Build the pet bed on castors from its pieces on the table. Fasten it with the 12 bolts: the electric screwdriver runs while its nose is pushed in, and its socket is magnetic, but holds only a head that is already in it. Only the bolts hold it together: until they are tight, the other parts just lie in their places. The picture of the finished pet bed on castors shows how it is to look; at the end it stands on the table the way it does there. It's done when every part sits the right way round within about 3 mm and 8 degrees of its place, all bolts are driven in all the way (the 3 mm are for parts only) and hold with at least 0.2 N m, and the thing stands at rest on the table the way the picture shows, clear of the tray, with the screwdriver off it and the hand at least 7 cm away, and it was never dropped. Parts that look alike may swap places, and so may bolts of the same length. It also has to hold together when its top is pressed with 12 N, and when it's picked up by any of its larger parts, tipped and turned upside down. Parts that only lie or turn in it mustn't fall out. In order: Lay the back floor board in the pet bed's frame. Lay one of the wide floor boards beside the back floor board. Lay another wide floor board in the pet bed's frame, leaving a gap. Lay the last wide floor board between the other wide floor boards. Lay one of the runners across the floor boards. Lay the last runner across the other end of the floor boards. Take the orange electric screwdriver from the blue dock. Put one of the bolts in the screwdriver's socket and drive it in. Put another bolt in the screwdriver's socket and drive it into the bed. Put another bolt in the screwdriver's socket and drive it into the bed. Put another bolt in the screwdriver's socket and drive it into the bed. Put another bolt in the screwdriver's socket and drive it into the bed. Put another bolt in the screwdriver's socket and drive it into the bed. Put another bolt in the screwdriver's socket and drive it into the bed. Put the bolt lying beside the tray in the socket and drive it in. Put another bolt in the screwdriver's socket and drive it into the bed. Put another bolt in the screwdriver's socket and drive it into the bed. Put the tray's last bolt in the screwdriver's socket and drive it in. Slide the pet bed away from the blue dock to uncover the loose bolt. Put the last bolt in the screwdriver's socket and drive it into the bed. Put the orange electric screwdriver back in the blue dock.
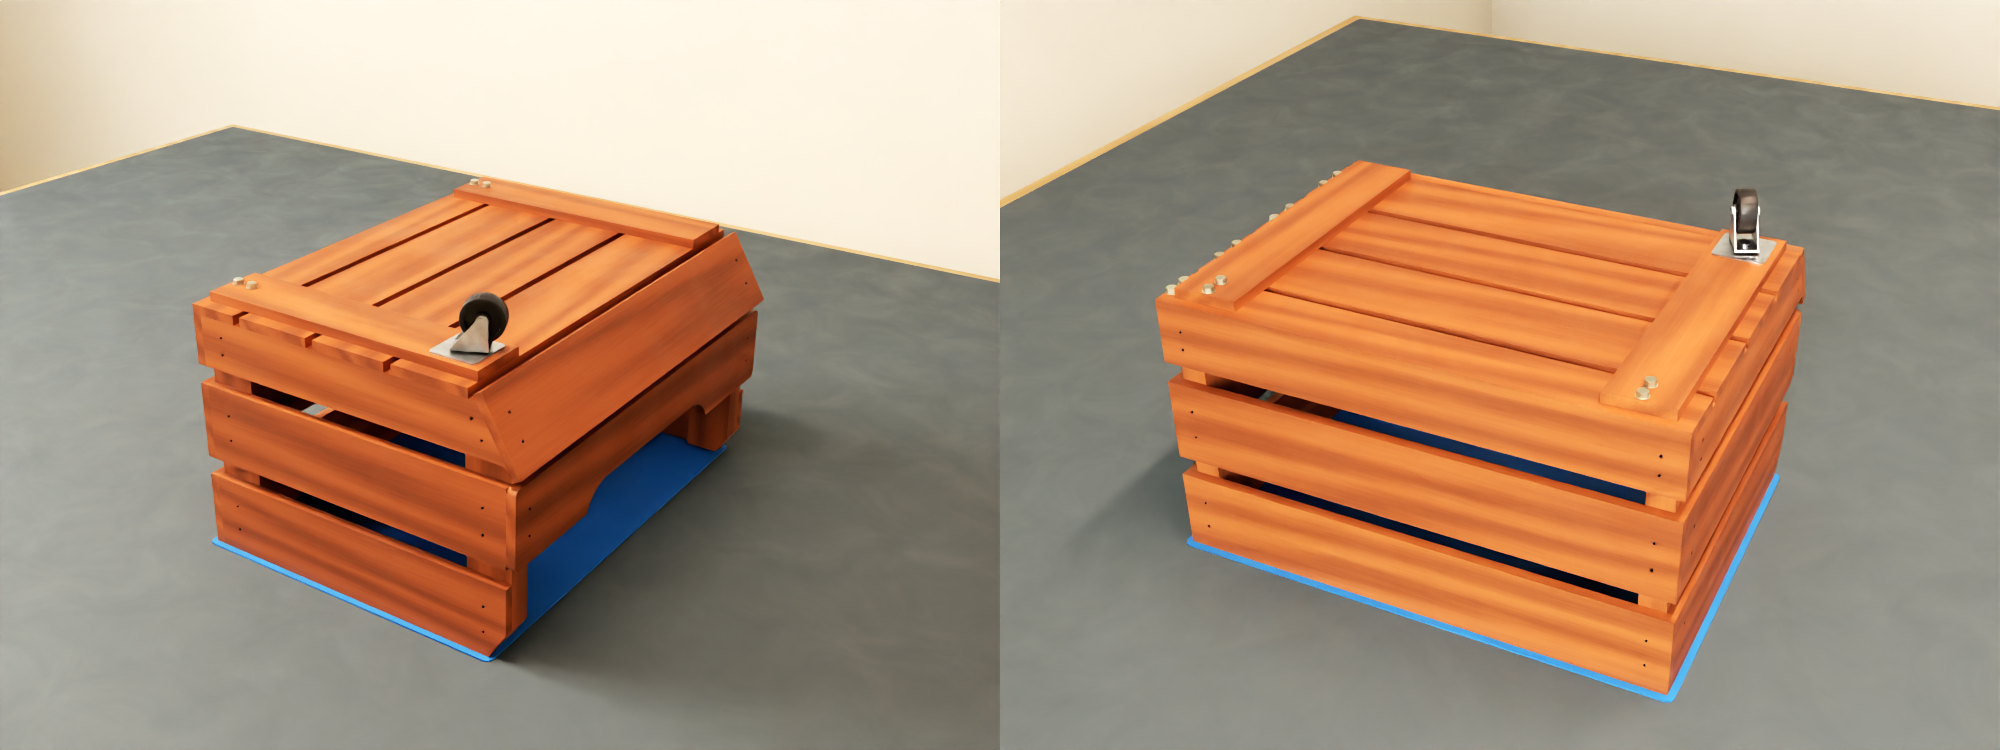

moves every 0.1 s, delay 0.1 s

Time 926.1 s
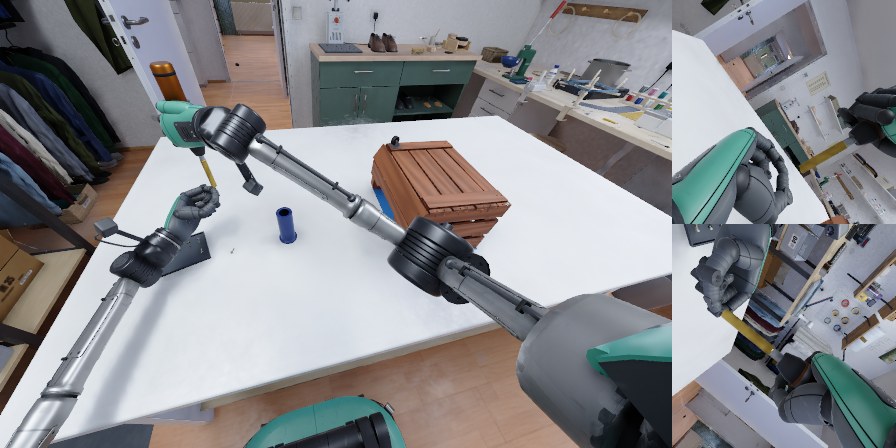C547 R431553363477512596404515475000t535564603i520538568m506536568r491532563l478531560e537571294 L435589349586481547548500412000t516459606i519450607m507455563r490457556l478459551e412597222 E486537

hold
hold
hold
hold
hold
hold
Rr499511491
hold
hold
hold
hold
hold
hold
hold
hold
hold
hold
hold
hold
hold
hold
hold
hold
hold
Rl500511486
hold
hold
hold
hold
hold
hold
hold
hold
Rr498511490
hold
Rl499510487
hold
hold
hold
Ri500508489
hold
Rr499511491
hold
hold
hold
Ri501508489
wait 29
Rl500510486
hold
hold
hold
hold
hold
hold
hold
Rl499510487
Rm499511492
hold
hold
hold
hold
Ri501508489
hold
hold
Rm500510492
hold
hold
hold
L500500499t502494496i501506496l500499500
L499502498t502492496i501507496
L498505498t502493496i501506496
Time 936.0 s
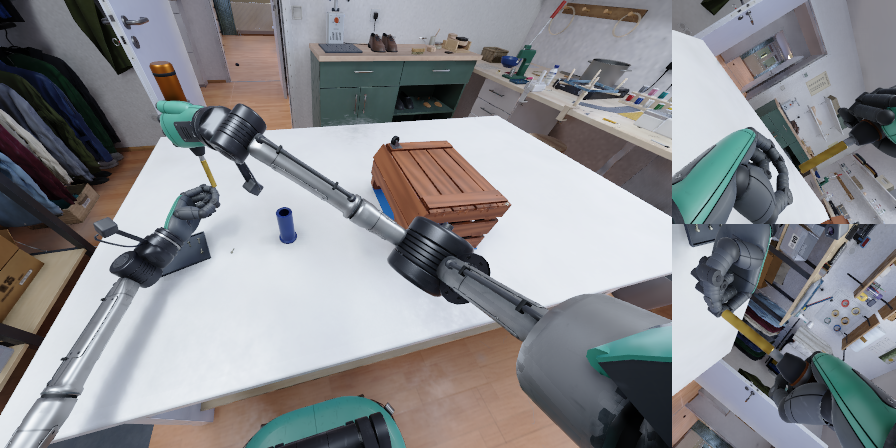C547 R431553363477512596404515475000t535564603i520538567m505536568r491532563l478531560e537570294 L435589349586481547548500412000t516459606i519450607m507455563r490457556l478458551e412597221 E486537

L496509497t502497498i500502498m500501504r500502502l500501501
L496510497t500501499i498498499m499500506r500501504l501502505
L497508498t500506500i497491500m499501510r500502505
L498504499i499492501r500501504
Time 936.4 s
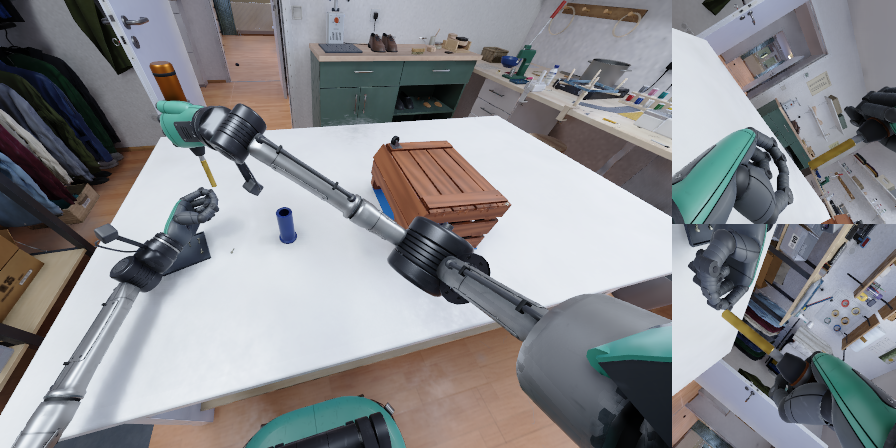C547 R431553363477512596404515475000t535564603i520538567m505536568r491532563l478531560e537571294 L433593348586481547548500412000t517459606i520449607m506456568r490458559l478460554e414598221 E486537

Rm500510492 L499502499i499494501m500501504r500500502
Lm500500501r500500502l500500502e496499499
Rl500510487 Lr500500502
hold
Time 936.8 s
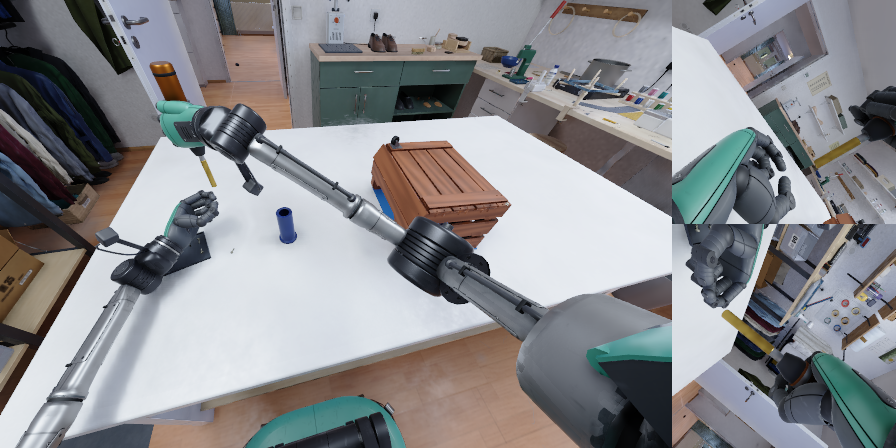C547 R431553363477512596404515475000t535564603i520538567m505536568r491532563l478531560e537571294 L433594348586481547548500412000t517464606i519441608m506457574r490459563l479460557e413598221 E486537

Lr500500502l500500502
Lr500500502
Lr500501502l500501502
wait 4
R500497499
R500494499
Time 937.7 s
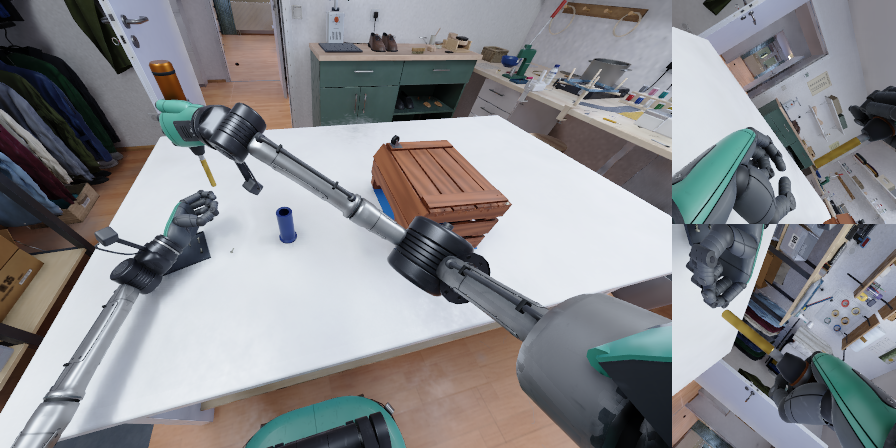C547 R431553363477512596404515475000t535564603i520538567m505536568r491532563l478531560e537570294 L433594348586481547548500412000t517464606i519441608m506457574r490460566l478461560e413598221 E486537

R503489500
R507483500
R516477501
R525473502
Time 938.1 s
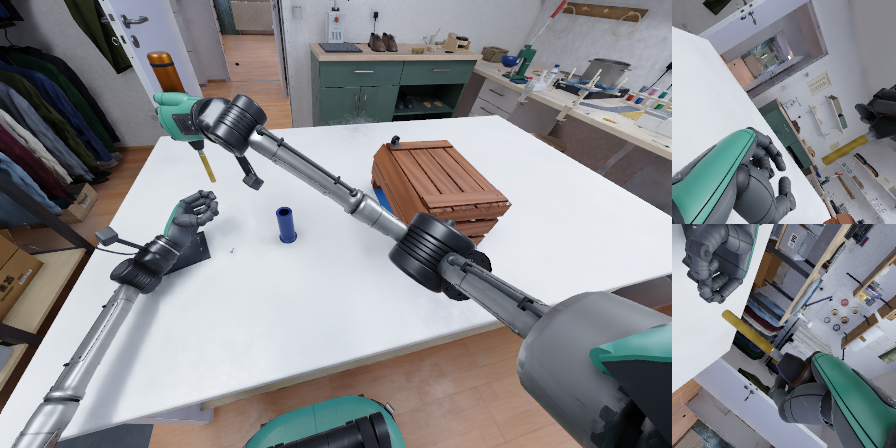C547 R433548363477512596404515475000t535564603i520538567m505536568r491532563l478531560e539568296 L433594348586481547548500412000t517464606i519441608m506457574r490460566l478461560e413598221 E486537

R534471504e527487511
R540468505l499510487
R542468505
R542468504
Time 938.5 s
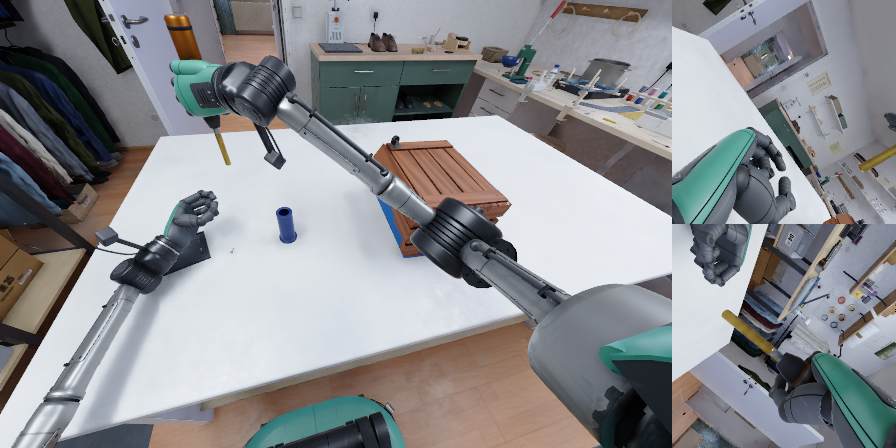C547 R447536365476512596404515475000t535564603i520538567m505536568r491532563l478531560e551563300 L433594348586481547548500412000t517464606i519441608m506457574r490460566l478461560e413598221 E486537

R541468505
R541468505
R542470505i500508489r498511491
R543473505
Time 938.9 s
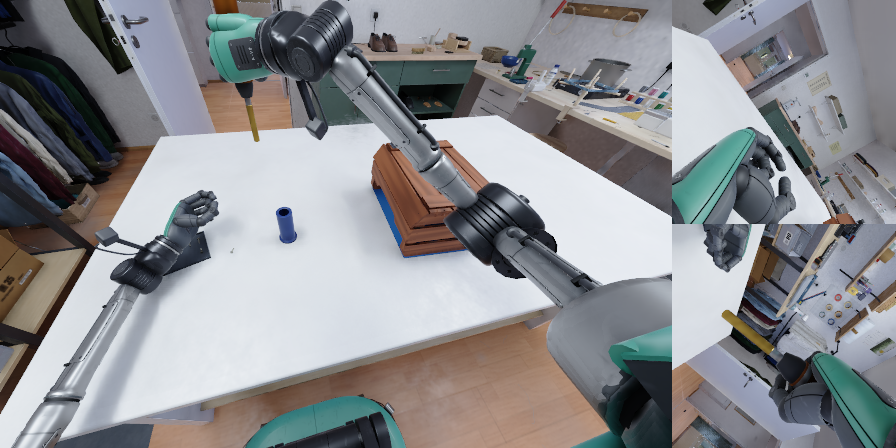C547 R464523367476512596404515475000t535564603i520538567m505536568r491532563l478531560e563558301 L433594348586481547548500412000t517464606i519441608m506457574r490460566l478461560e413598221 E486537

R545478506
R547484507
R550489507
R552492507
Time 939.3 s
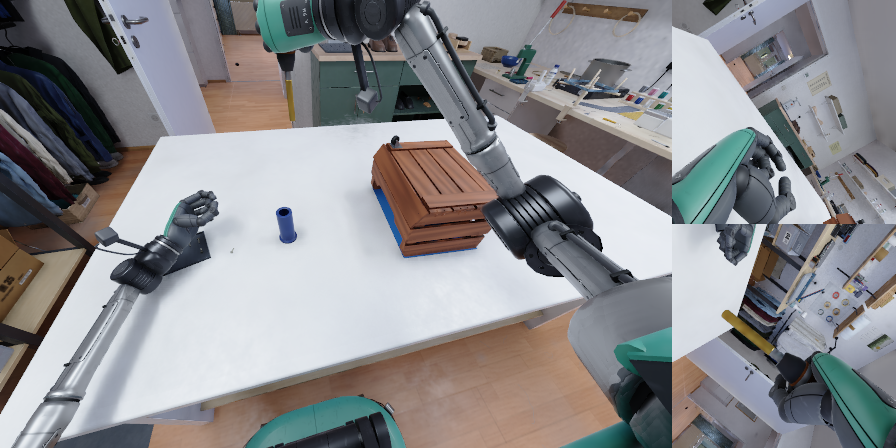C547 R483515369476512596404515475000t535564603i520538567m505536568r490532563l478531560e576555299 L433594348586481547548500412000t517464606i519441608m506457574r490460566l478461560e413598221 E486537

R552493507i501508489
R551492507r499511491
R551492507
R551492506l500510487
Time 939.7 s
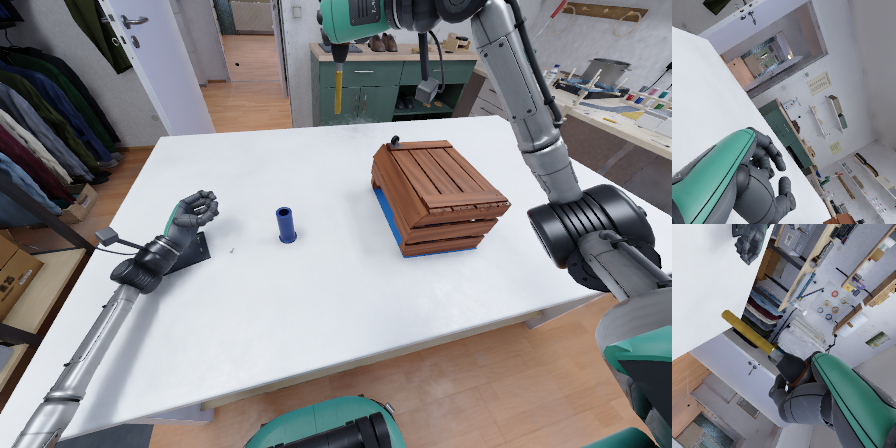C547 R504512372476511596404515475000t535564603i520538567m505536568r491533563l478531560e590554293 L433594348586481547548500412000t517464606i519441608m506457574r490460566l478461560e413598221 E486537

R551494506
R551497507
R550503507
R549510506
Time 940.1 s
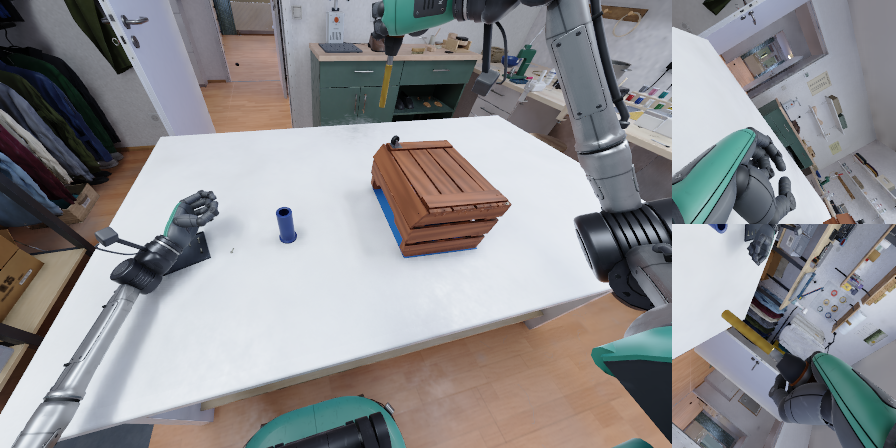C547 R525511374476511596404515474000t535564603i520538567m505536568r491533563l478531560e600554286 L433594348586481547548500412000t517464606i519441608m506457574r490460566l478461560e413598221 E486537

R548517507
R548521507
R548522507
R548522507
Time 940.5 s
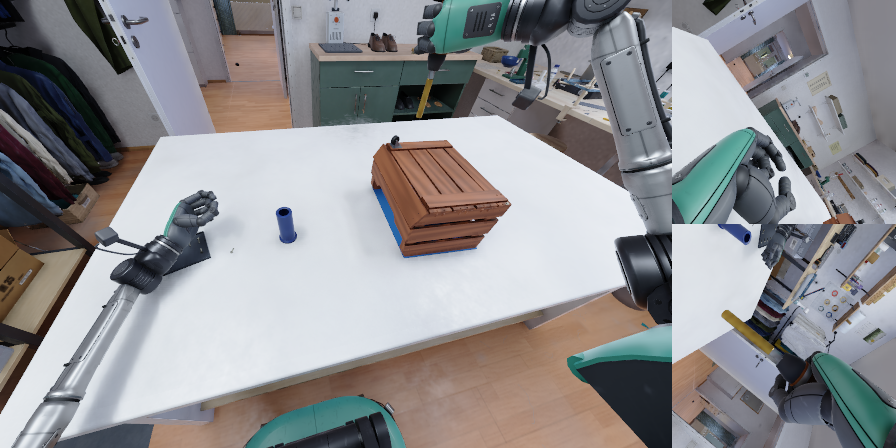C547 R545518377476511596404514474000t535564603i520538567m505536568r491533563l478531560e608557277 L433594348586481547548500412000t517464606i519441608m506457574r490460566l478461560e413598221 E486537

R547522507
R546521506e509504485
R537517504
R526512503
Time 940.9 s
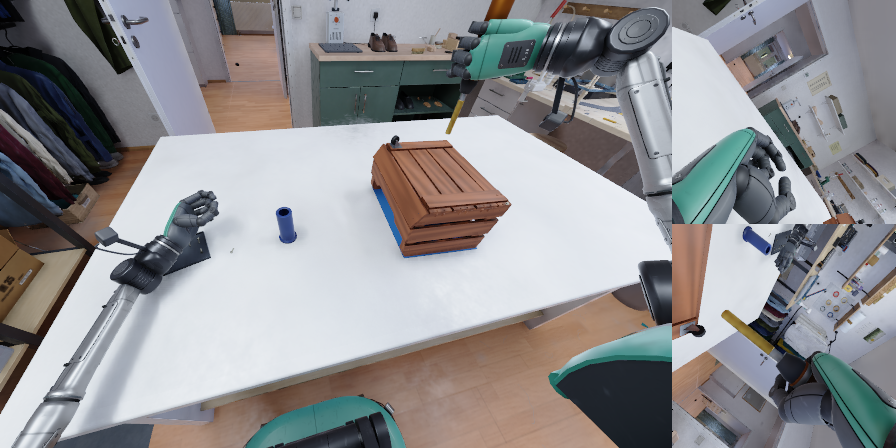C547 R564526379476511596404514474000t535564603i520538567m505536568r491533563l478531560e611559271 L433594348586481547548500412000t517464606i519441608m506457574r490460566l478461560e413598221 E486537

R514507502
hold
R501500500l499510487
hold
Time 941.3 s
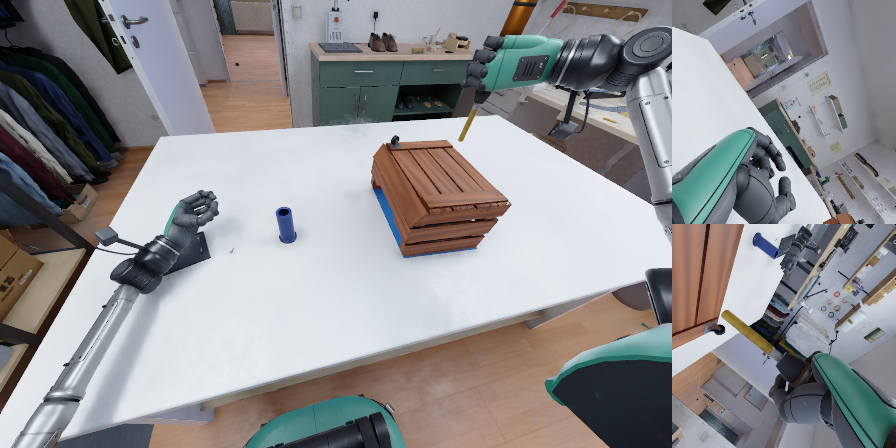C547 R569529380476511596404514474000t535564603i520538567m505536568r491533563l478531560e611560270 L433594348586481547548500412000t517464606i519441608m506457574r490460566l478461560e413598221 E486537

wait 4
R500499499
hold
hold
R500499499
L501499499
L505496497501503502500
L511492494502507505500
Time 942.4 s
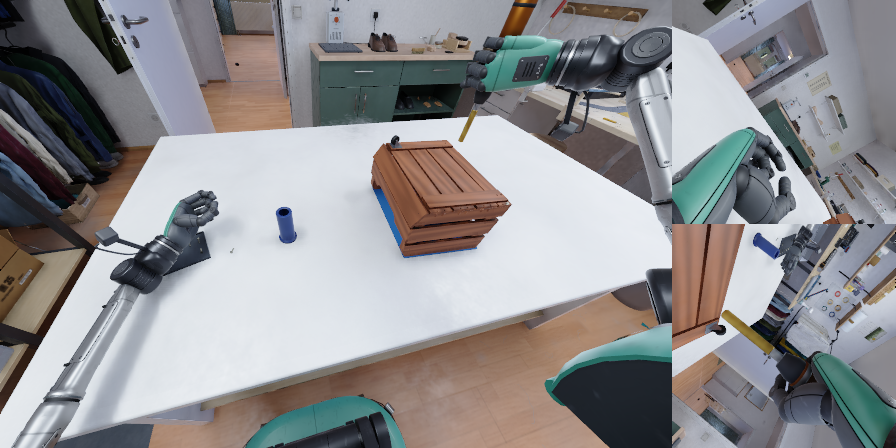C547 R569529380476512596404514475000t535564603i520538567m505536568r491533563l478531560e611560270 L433594348587482547547500412000t517464606i519441608m506457574r490460566l478461560e413598221 E486537

L520486490503513508500
L527482486504518511500
Rl500510487 L533479482505521513500
L534478481505522514500
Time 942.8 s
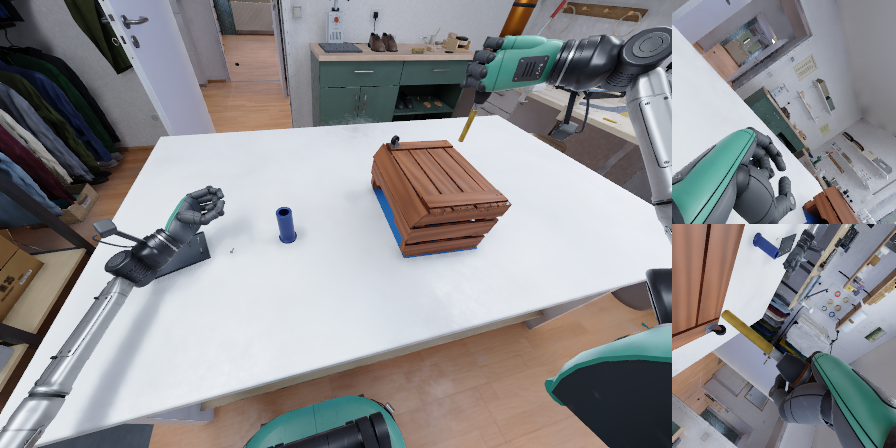C547 R569529380476512596404514475000t535564603i520538567m505536568r491533563l478531560e611560270 L443588342596491527528509404000t517464606i519441608m506457574r490460566l478461560e406593223 E486537

L534479482505523514500
Rr499511491 L532482483504522515500
L526489483501519517500
L520496484497516520500e478473514
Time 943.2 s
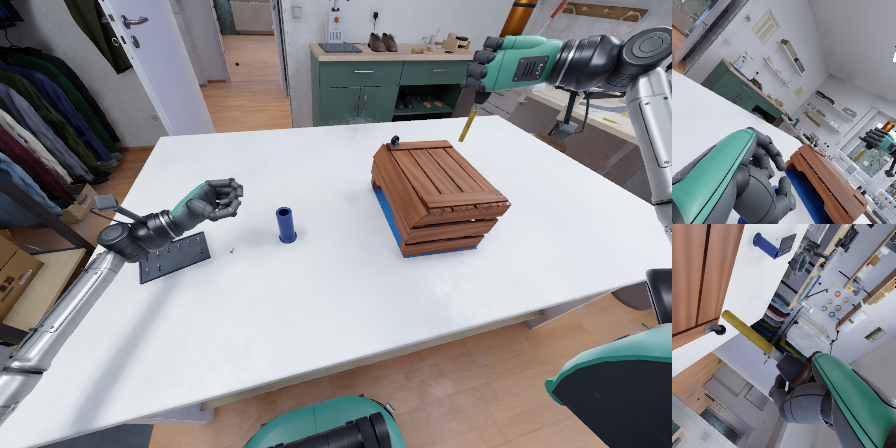C547 R569529380476512596404514475000t535564603i520538567m505536568r491533563l478531560e611560270 L457581334599511496495518402000t517464606i519441608m506457574r490460566l478461560e399586229 E486537

L514502484494513522500
L510506485493511523500
L509508484493510523500
L508508485493509524500
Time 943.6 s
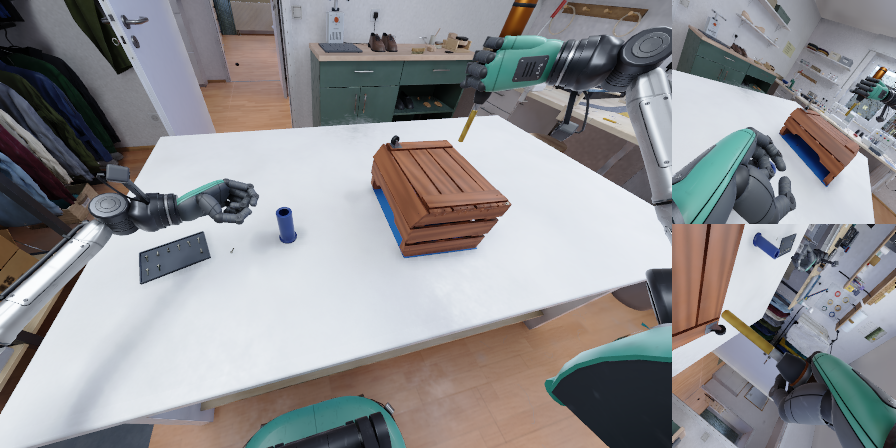C547 R569529380476512596404514475000t535564603i520538567m505536568r491533563l478531560e611560270 L462584327589540477473504404000t517464606i519441608m506457574r490460566l478461560e392575234 E486537

L504510488493506524500
Rl499510487 L498511491493502524500
L493512494494496524500
L488512496495492525500
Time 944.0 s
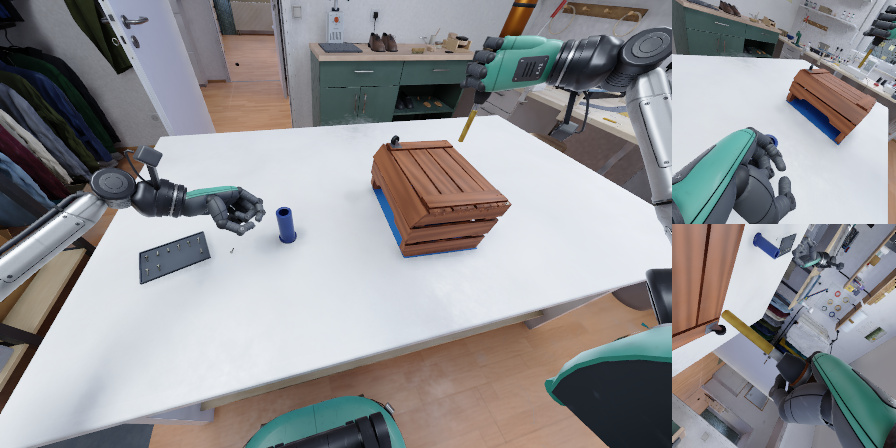C547 R569529380476512596404514475000t535564603i520538567m505536568r491533563l478531560e611560270 L462589322569564466469484406000t517464606i519441608m506457574r490460566l478461560e388566238 E486537

L486513498495491525500
L485513499495490524500
L484513499496489524500
L483511499499488523500
